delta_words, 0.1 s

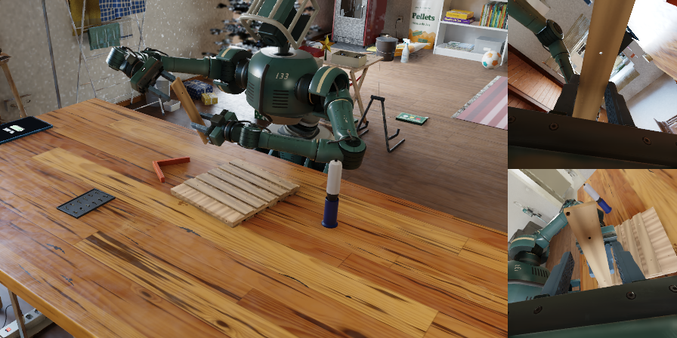R -240 517 1539, 86 36 -37, -51 51 -69, 54. L -165 626 1562, -80 1 60, -52 50 -70, 35. Base. Camera 1592, 1 45 89, 100 -2 0

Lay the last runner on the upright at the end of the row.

R left 24 down 7 away 24 tipaway 1 tipleft 2 L right 16 down 11 near 27 tipnear 7 tipright 4 close 10 B500500500
